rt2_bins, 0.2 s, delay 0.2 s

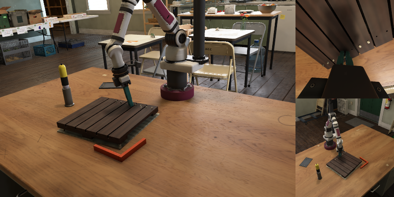R 295 -54 56, -16 9 -98, -50 -86 1, 6. Camera 1049 673 506, -71 -59 -38, -62 78 -7

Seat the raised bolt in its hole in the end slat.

0 128 128 128 131 134 128 255
